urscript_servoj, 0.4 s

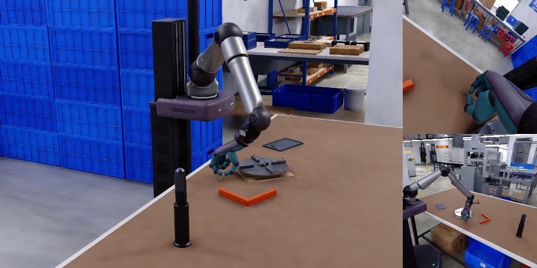R joints 45 59 3 77 146 -72 -26, 344 -417 11, 0 -11 -99, -100 -6 0, 0, tips 17 37 106, 18 57 108, 7 44 74, -10 40 66, -21 39 59. Torso joints 631. Base. Camera 1053 -1987 682, -43 86 -29, 89 45 -1
servoj([0.7849, 1.0265, 0.0480, 1.3471, 2.5457, -1.2508, -0.4453])
rq_move(255)
set_thumb([0.017, 0.037, 0.106])
set_index([0.018, 0.057, 0.108])
set_middle([0.007, 0.044, 0.074])
set_ring([-0.010, 0.040, 0.066])
set_little([-0.021, 0.039, 0.059])
set_torso([0.631])
set_base([0.000, 0.000, 0.0000])

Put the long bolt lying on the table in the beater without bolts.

servoj([0.8404, 1.0706, 0.1028, 1.3019, 2.5206, -1.2874, -0.3972])
set_index([0.018, 0.058, 0.108])
set_middle([0.007, 0.044, 0.073])
set_ring([-0.010, 0.040, 0.065])
set_little([-0.021, 0.039, 0.060])
